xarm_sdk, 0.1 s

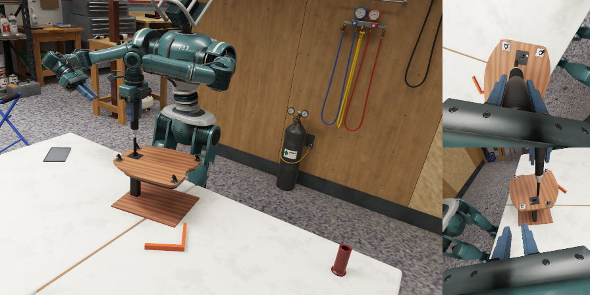R 481 -117 363, -25 78 -57, 95 30 0, 20. L 512 142 355, -1 0 -100, -99 -12 1, 35. Base. Camera 1405 1003 808, -80 -44 -41, -52 85 10
right.set_servo_cartesian([481.0, -116.7, 362.5, -179.7, -55.3, 107.1])
right.set_gripper_position(153)
left.set_servo_cartesian([512.5, 142.2, 354.6, 179.5, 0.2, -83.0])
left.set_gripper_position(267)
base.move(0.0, 0.0, 0.0)

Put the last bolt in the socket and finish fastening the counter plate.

right.set_servo_cartesian([480.6, -116.7, 362.6, -179.8, -55.3, 107.1])
left.set_servo_cartesian([512.4, 142.2, 347.6, 179.6, 0.1, -83.0])
left.set_gripper_position(157)
base.move(0.1, 0.0, 0.0)
